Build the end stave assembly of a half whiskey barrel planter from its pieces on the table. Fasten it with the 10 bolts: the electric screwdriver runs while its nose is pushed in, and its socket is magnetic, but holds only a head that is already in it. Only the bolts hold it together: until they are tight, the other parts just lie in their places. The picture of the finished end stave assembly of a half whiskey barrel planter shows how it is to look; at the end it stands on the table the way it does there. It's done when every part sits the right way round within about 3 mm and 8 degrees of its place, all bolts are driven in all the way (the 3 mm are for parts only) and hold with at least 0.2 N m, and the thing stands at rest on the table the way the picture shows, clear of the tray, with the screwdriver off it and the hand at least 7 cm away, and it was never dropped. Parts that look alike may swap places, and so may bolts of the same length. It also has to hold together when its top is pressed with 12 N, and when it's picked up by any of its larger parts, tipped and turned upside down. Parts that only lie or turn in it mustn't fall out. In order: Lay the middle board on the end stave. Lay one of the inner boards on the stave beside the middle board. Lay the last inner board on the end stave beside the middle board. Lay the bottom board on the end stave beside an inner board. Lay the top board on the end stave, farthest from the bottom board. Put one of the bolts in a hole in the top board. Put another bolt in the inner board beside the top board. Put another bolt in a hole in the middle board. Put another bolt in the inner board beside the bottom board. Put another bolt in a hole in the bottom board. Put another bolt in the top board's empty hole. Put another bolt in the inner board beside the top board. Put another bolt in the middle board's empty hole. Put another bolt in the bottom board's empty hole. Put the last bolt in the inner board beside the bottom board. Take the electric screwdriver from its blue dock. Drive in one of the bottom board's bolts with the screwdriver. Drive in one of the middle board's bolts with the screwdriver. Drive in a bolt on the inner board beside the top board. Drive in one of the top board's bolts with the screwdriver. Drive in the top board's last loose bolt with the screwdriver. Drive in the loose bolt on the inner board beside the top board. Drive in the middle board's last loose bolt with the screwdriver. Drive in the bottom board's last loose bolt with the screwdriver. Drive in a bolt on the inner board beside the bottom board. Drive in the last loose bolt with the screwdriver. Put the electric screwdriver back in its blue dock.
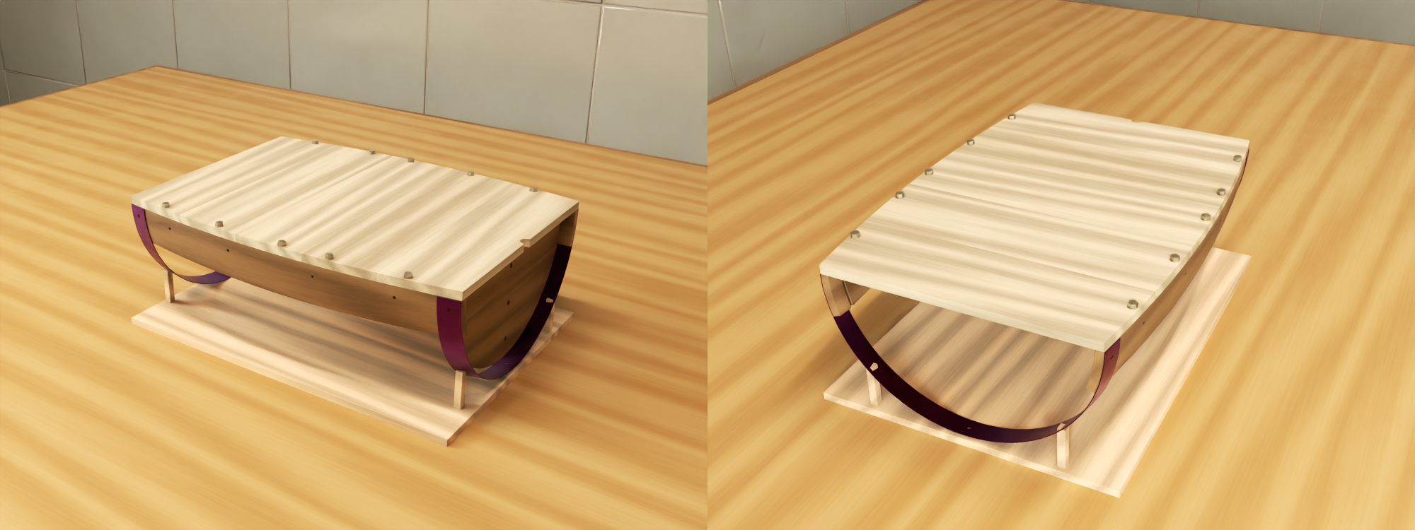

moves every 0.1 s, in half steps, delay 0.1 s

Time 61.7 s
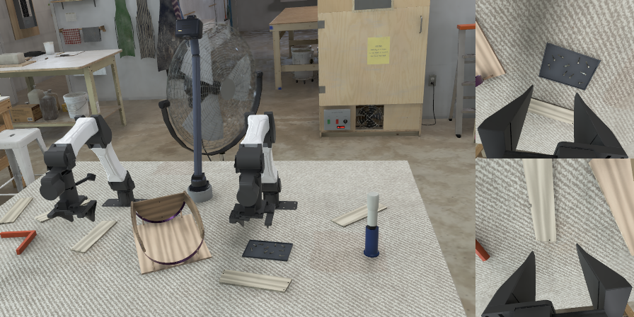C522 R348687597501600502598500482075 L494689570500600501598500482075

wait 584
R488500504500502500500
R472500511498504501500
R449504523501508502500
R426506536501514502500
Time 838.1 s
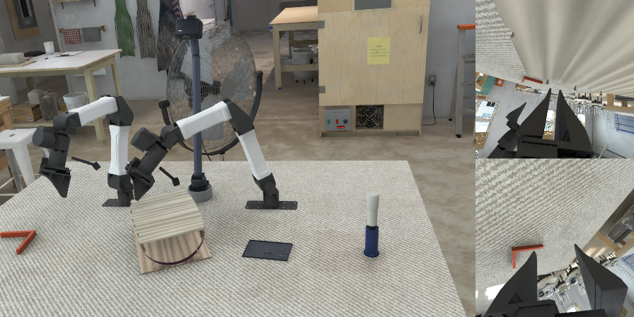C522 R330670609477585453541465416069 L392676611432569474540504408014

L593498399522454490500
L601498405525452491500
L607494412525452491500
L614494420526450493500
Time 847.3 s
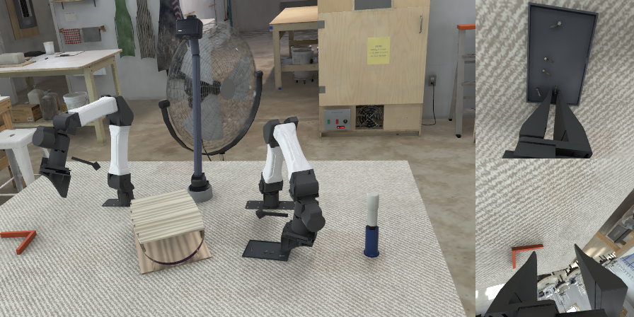C522 R330670609477585453541465416069 L515713571488599506536499593009

hold
L501500502500500500497
hold
hold
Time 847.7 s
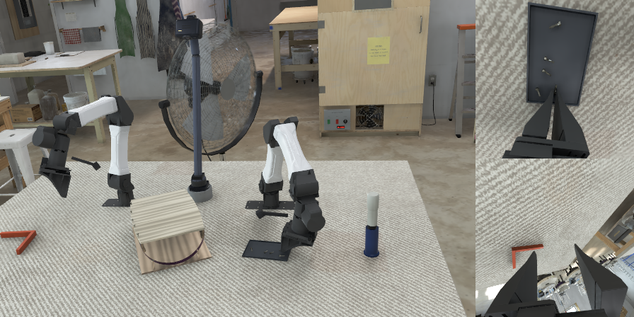C522 R330670609477585453541465416069 L515713571488599506536499593006

L498502501500500500506
L500500500
L501500502500500500500
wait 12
L500492500
L497476499
L489470508500508500500
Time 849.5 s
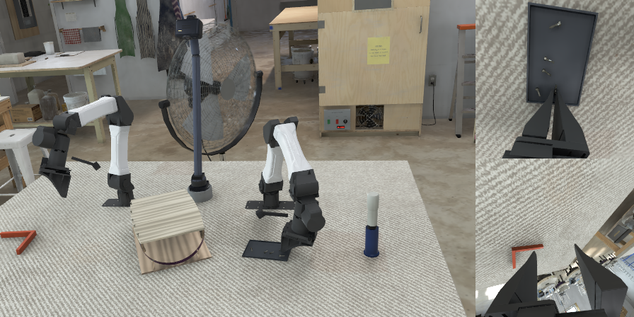C522 R330670609477585453541465416069 L514713571488599506537499593006

L477474521500518500500
L469488526499526498500
L467502523497528499500
L476514520497522499500
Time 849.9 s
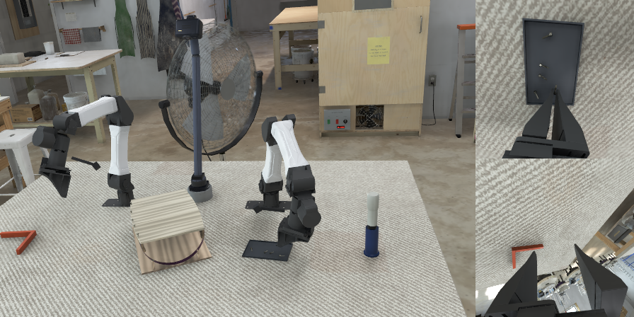C522 R330670609477585453541465416069 L511710574489599508546498589006

L489524513500512500500
L498522508
L499516503502502499500
L497508499
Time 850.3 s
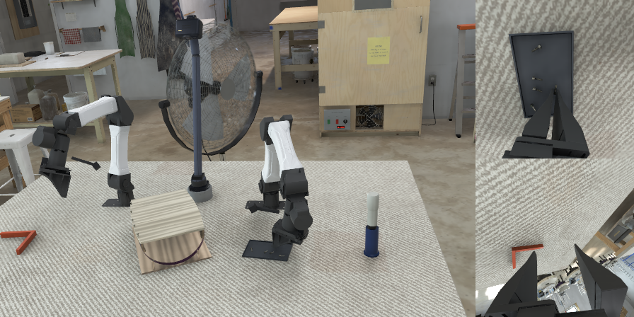C522 R330670609477585453541465416069 L509713576489599508552499586006

L500502500500500500514
L501498497500498500508
L499500498500500500500
hold
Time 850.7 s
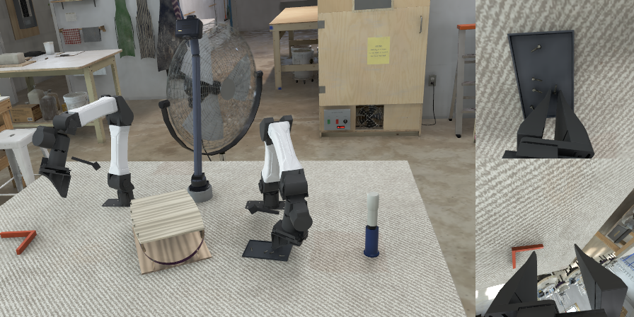C522 R330670609477585453541465416069 L509713576489599508551498586014

L501498497
L501492497
L498480496498500501500
L498480496506502511500
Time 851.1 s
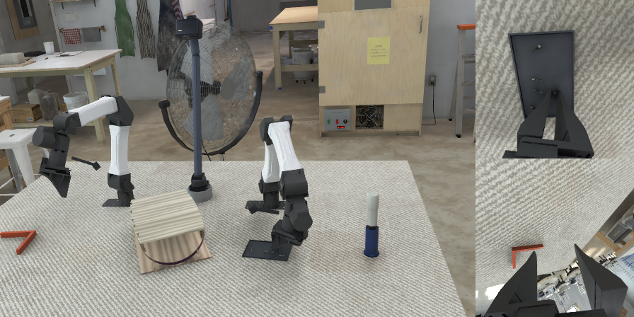C522 R330670609477585453541465416069 L509713576489599508551498586014

L498484501516500525500
L499492503521500534500
L502500504520498532500
L499502503514500522500
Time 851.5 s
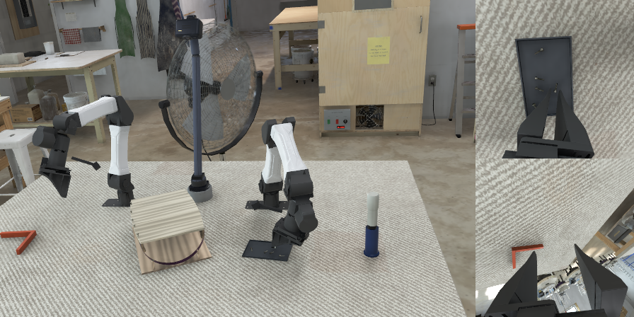C522 R330670609477585453541465416069 L509710576476596517552498586014

L500500500
L499500498503500505500
hold
L500500500
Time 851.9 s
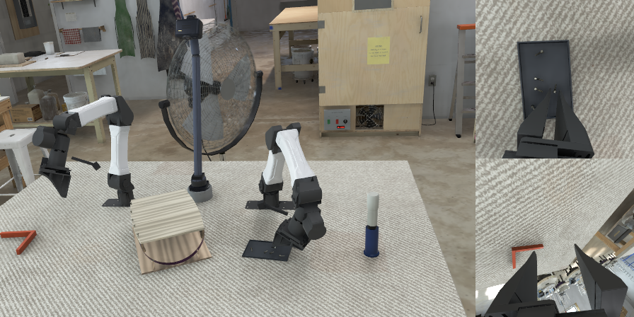C522 R330670609477585453541465416069 L508710576469593521552498586014

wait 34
L500502500
L497508504500504500500
L495516507502508499500
L498520508502508499500
L497520506
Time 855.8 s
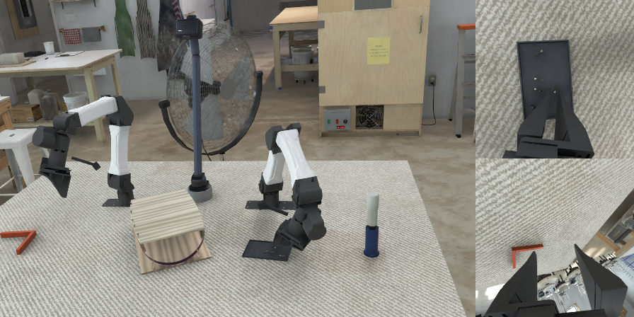C522 R330670609477585453541465416069 L508712577470593521554498584014

L499516503
L500514500
L502508499
L502502499500500500500
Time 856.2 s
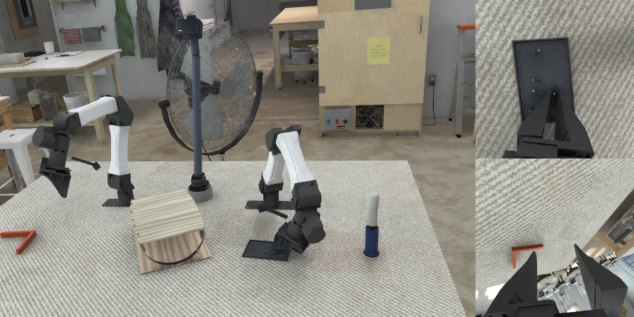C522 R330670609477585453541465416069 L508713577470593522555498584014

L499502498499500498497
hold
L502504499500500500497
hold
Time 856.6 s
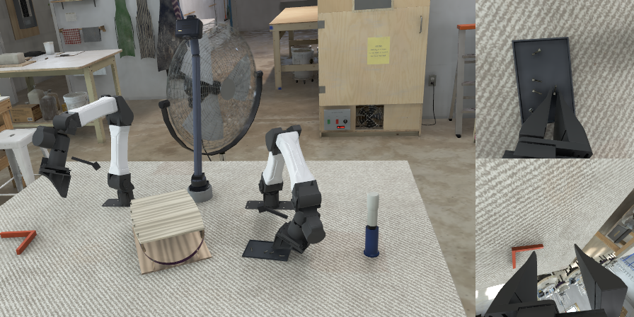C522 R330670609477585453541465416069 L508713577470593522555498584007

L500502500499500498497
hold
L502504499
L502504499500500500506
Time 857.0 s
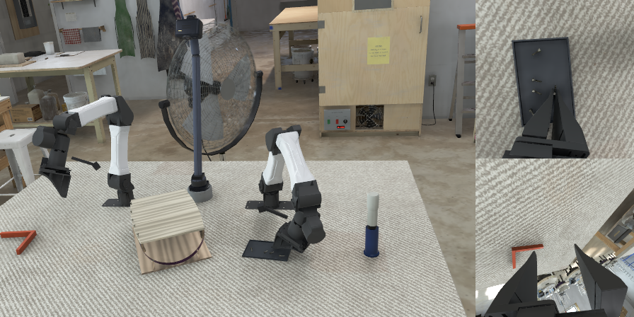C522 R330670609477585453541465416069 L508713577470593522554498584006

hold
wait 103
L501492497497502499500
L498474496
L486460491488514502500
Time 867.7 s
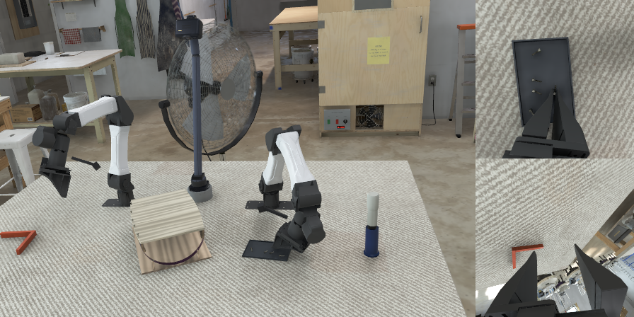C522 R330670609477585453541465416069 L508713577470593522555498584006

L465454485471536505500
L441450480453560505500
L423446476441576505500
L412442480435586506500
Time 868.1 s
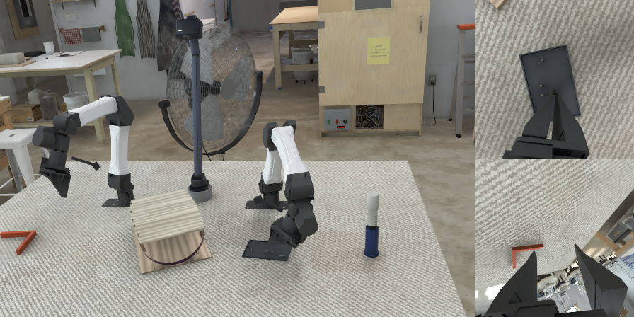C522 R330670609477585453541465416069 L501706574472595511572513568006

L405438483433590507500
L401436490432590505500
L399430493432590505500
L395428500432590505500
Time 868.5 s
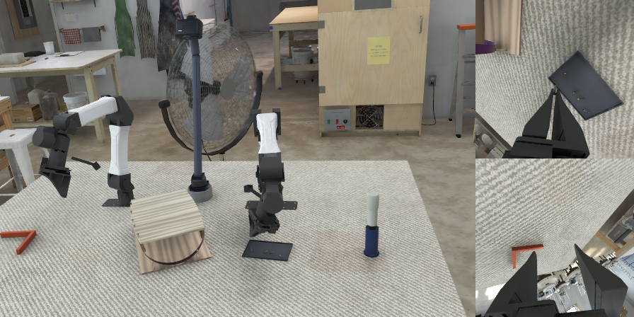C522 R330670609477585453541465416069 L485695571469594488594533513006

L395426504429590504500
L397432512429588504500
L397438519428586505500
L401448527430582506500
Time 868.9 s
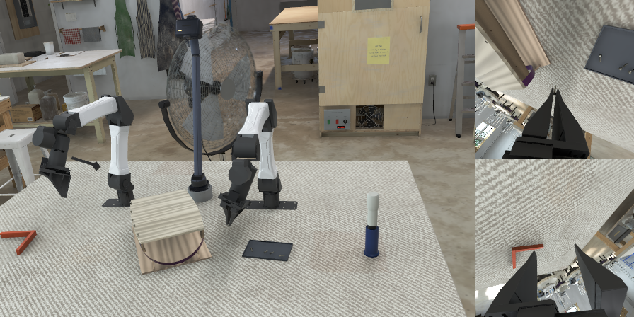C522 R330670609477585453541465416069 L467683571455584470583527451006

L408454532438572507500
L423464530447558506500
L442474522459544504500
L463488516472528504500
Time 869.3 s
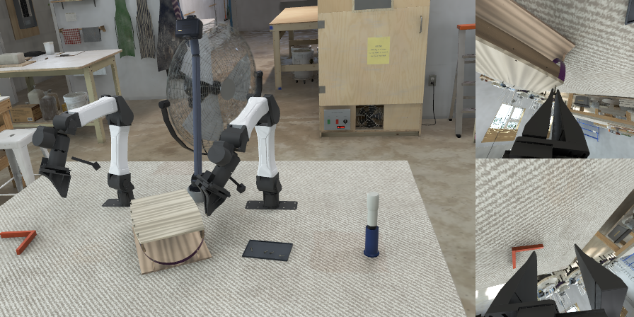C522 R330670609477585453541465416069 L452676576438570464555505416006

L478504510485516501500
L489516506494508501500
L496526505
L497524504
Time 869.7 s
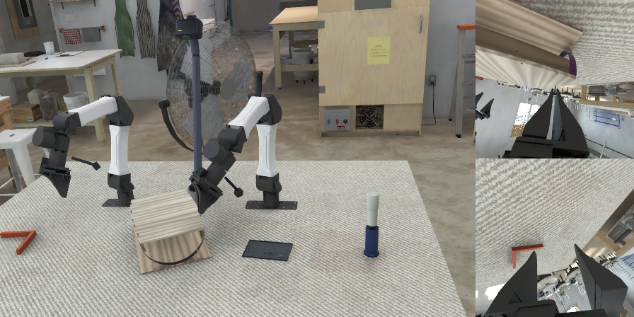C522 R330670609477585453541465416069 L449677577435567464547498412006

L497516504500502500500
hold
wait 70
L501502502496502500500
L503504501495502498500
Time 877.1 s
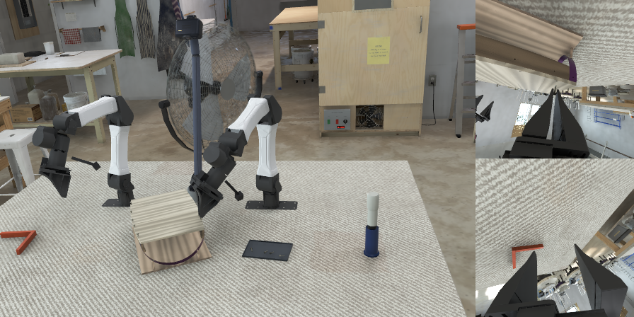C522 R330670609477585453541465416069 L449679578435567464546498411006

L504510503
L502512504
L502514504499500498500
L504512503501500497500
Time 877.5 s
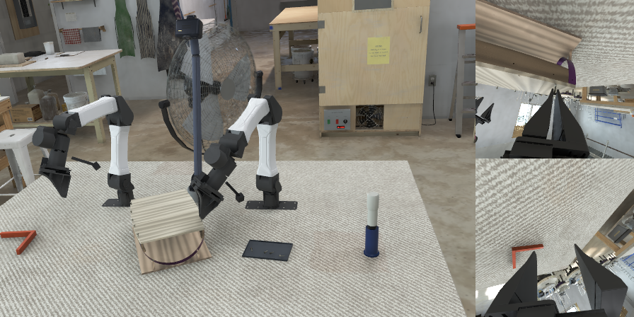C522 R330670609477585453541465416069 L449681578435567464546497411006

L501508502
L497508499504498498500
L496508497
hold
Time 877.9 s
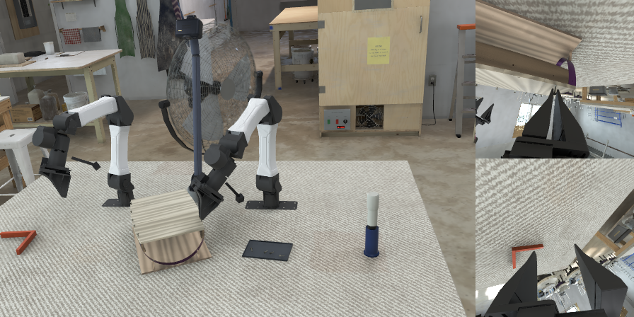C522 R330670609477585453541465416069 L449681578435567464546497411006

L497506499
L498504501
L509512509504500495500
L520520516510500493500
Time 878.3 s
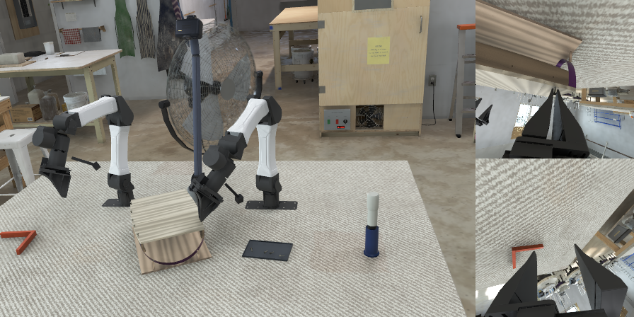C522 R330670609477585453541465416069 L449682578436567464547497412006

L518520517
L517520518
hold
hold
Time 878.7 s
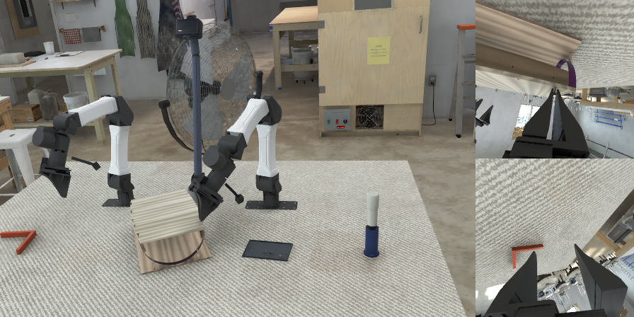C522 R330670609477585453541465416069 L449682578436568464546497411006

hold
hold
hold
hold
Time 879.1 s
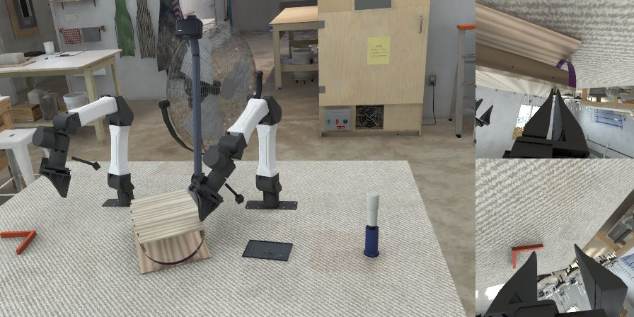C522 R330670609477585453541465416069 L449682578436568464546497411006

hold
hold
hold
hold
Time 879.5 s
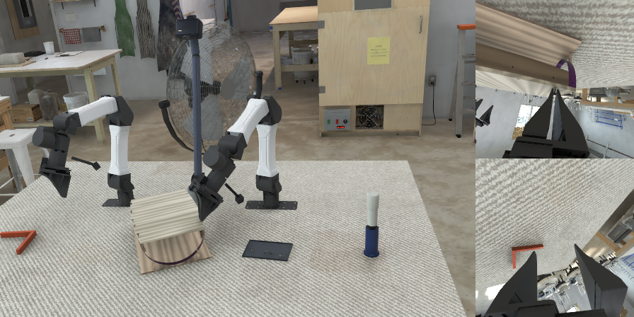C522 R330670609477585453541465416069 L449682578436568464546497411006

hold
hold
hold
hold
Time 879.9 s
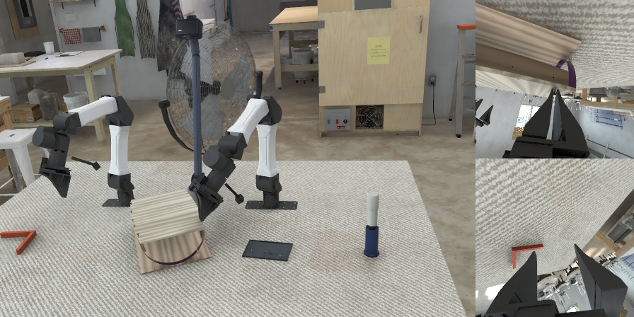C522 R330670609477585453541465416069 L449682578436568464546497411006

hold
hold
hold
hold
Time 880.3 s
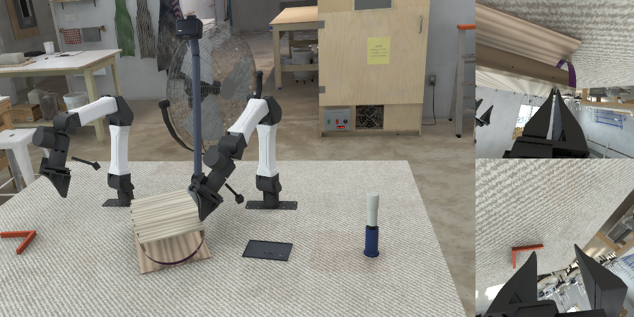C522 R330670609477585453541465416069 L449682578436568464546497411006

hold
hold
hold
hold
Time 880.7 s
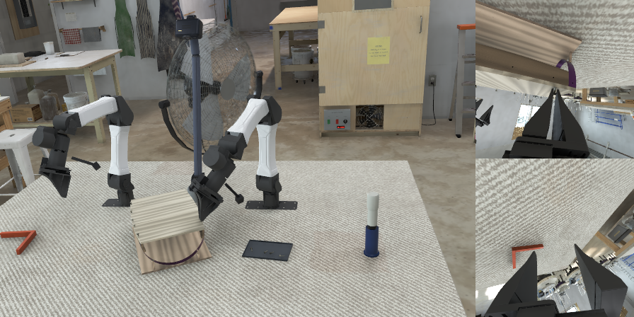C522 R330670609477585453541465416069 L449682578436568464546497411006

hold
hold
hold
hold
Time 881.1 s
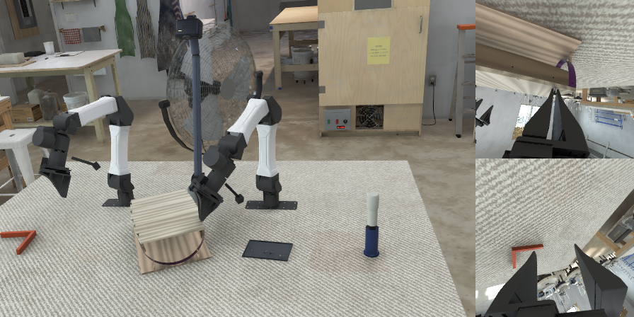C522 R330670609477585453541465416069 L449682578436568464546497411006

hold
hold
hold
hold
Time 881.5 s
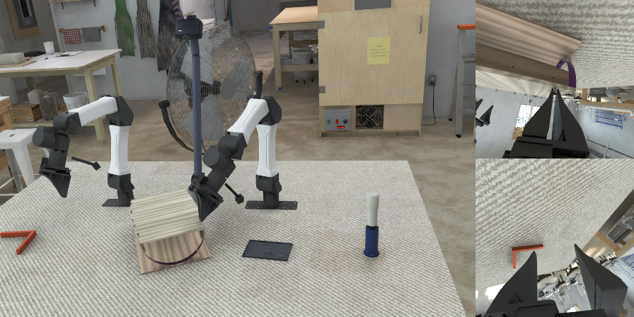C522 R330670609477585453541465416069 L449682578436568464546497411006

hold
hold
hold
L517520518511498494514
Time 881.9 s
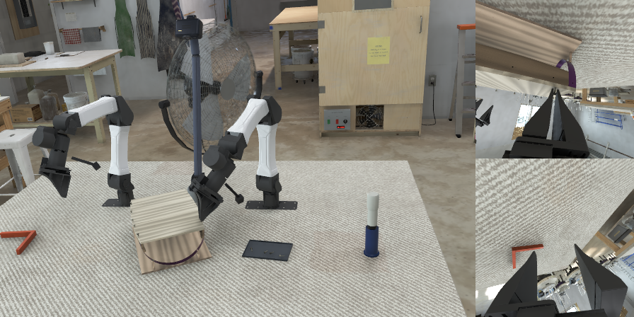C522 R330670609477585453541465416069 L449682578436568464546497411006

L511512512507500496508
L503498501502500499500
L499494498498500501500
hold
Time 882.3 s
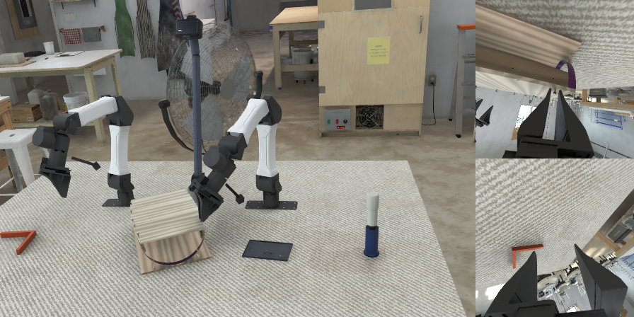C522 R330670609477585453541465416069 L449683578436568464546497411014

L501494497
hold
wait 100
L504492500
L507484501498500501500
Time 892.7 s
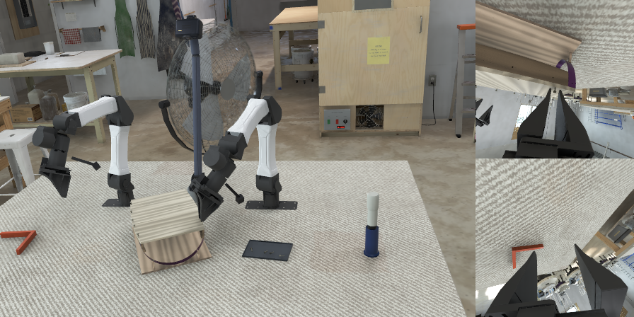C522 R330670609477585453541465416069 L450682578436568464546497411014

L511476503
L512470505
L523478501507490496500
L539494492519474492500
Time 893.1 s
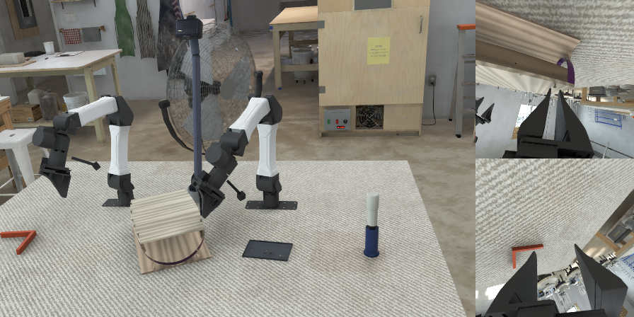C522 R330670609477585453541465416069 L452679578437568464547497412014

L561514483531452486500
L581530477541432480500
L594548476548420476500
L599558481549414473500
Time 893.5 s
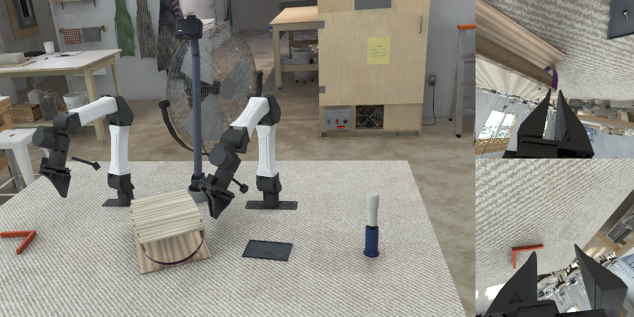C522 R330670609477585453541465416069 L464683575457582462575508434014

L601572489547416473500
L599582499542420473500
L592580507536430474500
L577566508526440477500
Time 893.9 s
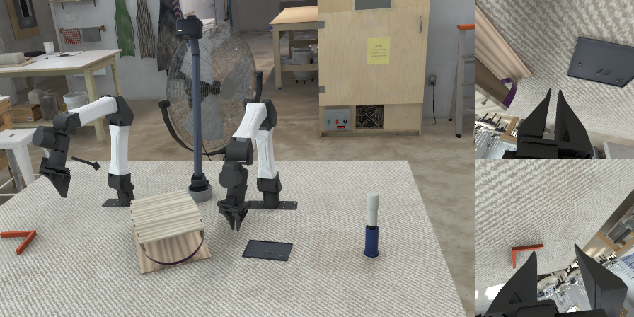C522 R330670609477585453541465416069 L481696574488595472597505478014

L557554508517456482500
L537546505511468487500
L522540504508480493500
L511536503
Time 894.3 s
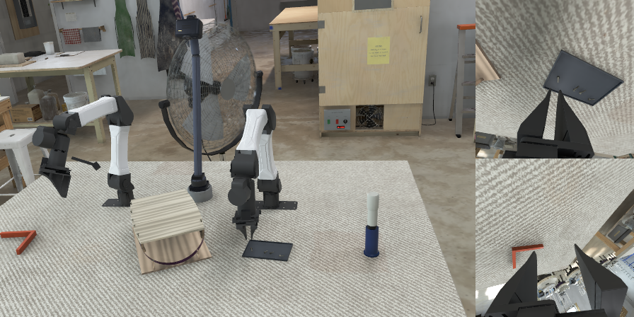C522 R330670609477585453541465416069 L488704574502598478600498499014

L505534502
L504532500
L506524499
L504514500
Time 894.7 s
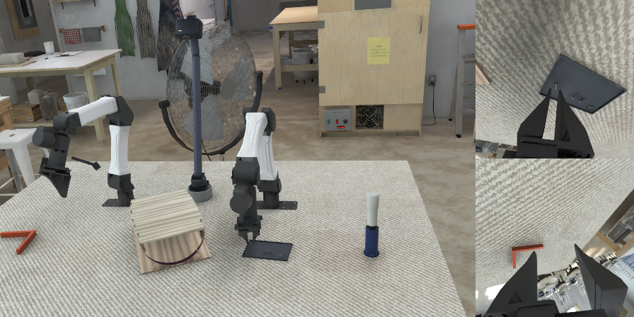C522 R330670609477585453541465416069 L489709575502598479600498501014

hold
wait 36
L504502503501492497500
L504498507502482499500
L505498509502474499500
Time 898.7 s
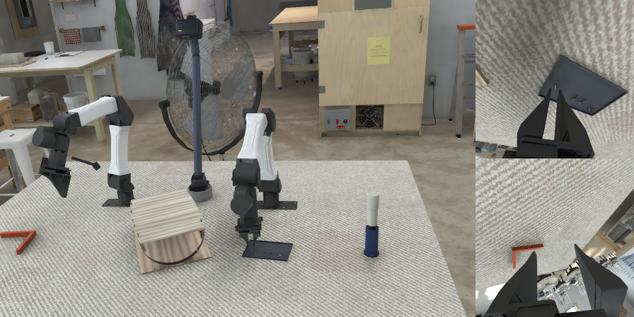C522 R330670609477585453541465416069 L489709575503598479600498503014

L502498508500474500497
L503506501497480499507
L501516497
L502520495
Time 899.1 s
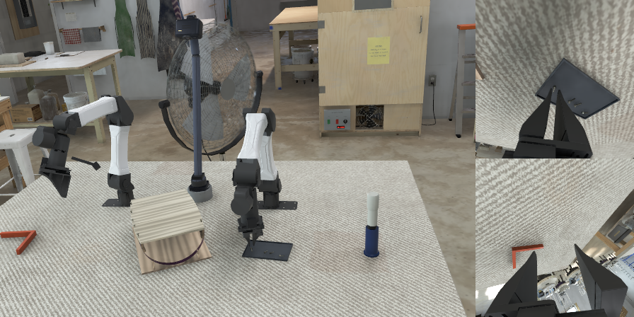C522 R330670609477585453541465416069 L489710575506598480599498516011

L503520496500498500500
L503518501
L502516504
L502510504
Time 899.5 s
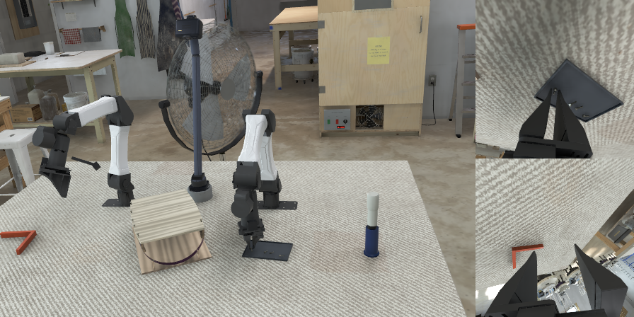C522 R330670609477585453541465416069 L489712575505598479599498517011

L501502502502500499500
L501500502502500499497
L503502501502500499506
L502502499500500500497
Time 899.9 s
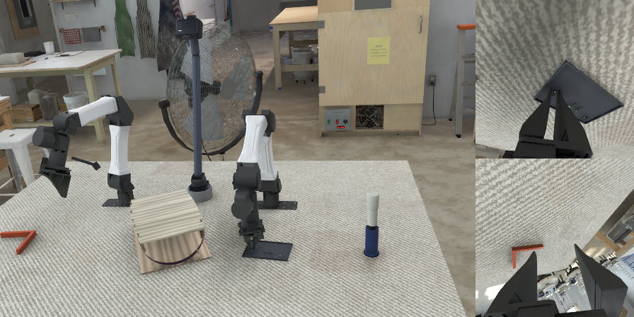C522 R330670609477585453541465416069 L489713575506598480599498516007

hold
hold
hold
L500502500500500500506
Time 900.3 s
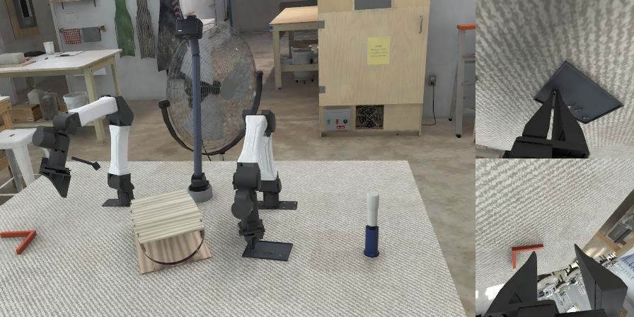C522 R330670609477585453541465416069 L489713575506598480599498516006

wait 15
L500498500
L502486499
L504474498498496501500
L511470494496474502500
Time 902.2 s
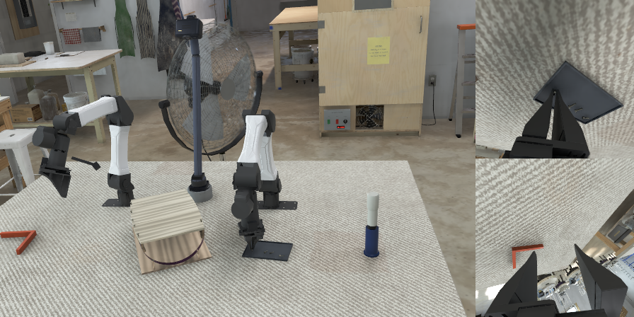C522 R330670609477585453541465416069 L489712575506598480599498517006

L521472493495446503500
L532486496496422502500
L537498501498410501500
L531508499498416501500
